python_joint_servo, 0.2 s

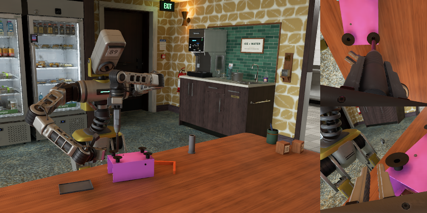R joints 77 41 -111 76 -17 89 -116, 345 -123 900, -68 70 -22, 73 68 -9, 14. L joints 104 -3 -86 69 -77 97 138, 439 -81 1066, -1 -2 -100, 91 -42 0, 32. Torso joints 403. Base. Camera 1692 -629 1411, -83 52 -20, 53 85 2
right.servo_j([1.342, 0.718, -1.937, 1.327, -0.300, 1.548, -2.025])
right.gripper.move(0.014)
left.servo_j([1.820, -0.046, -1.504, 1.202, -1.346, 1.695, 2.407])
left.gripper.move(0.032)
torso.move(0.403)
base.move(0.000, 0.000, 0.000)

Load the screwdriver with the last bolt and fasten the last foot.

left.servo_j([1.821, -0.045, -1.504, 1.202, -1.345, 1.697, 2.407])
left.gripper.move(0.022)
